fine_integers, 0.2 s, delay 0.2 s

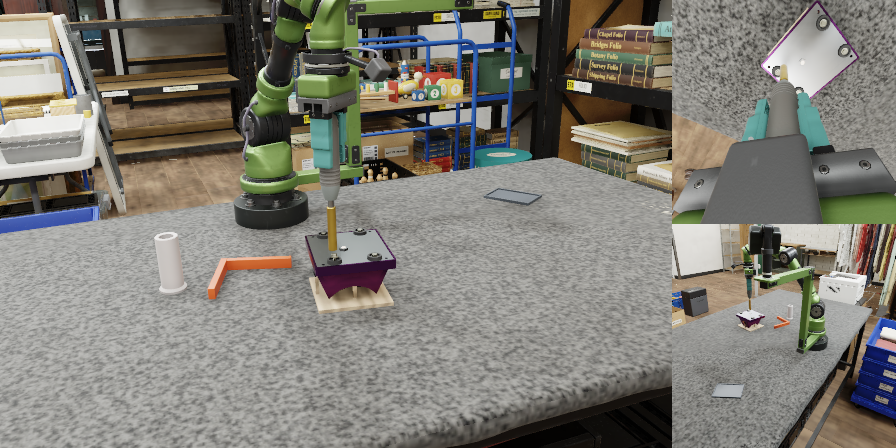R 477 -8 248, -2 -2 -100, -70 71 0, 31. Camera 1345 -289 467, -89 29 -34, 33 94 -4
47678,-844,24756,11814,-28861,166,3099

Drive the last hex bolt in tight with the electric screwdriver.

47923,-849,24571,11821,-28863,153,0
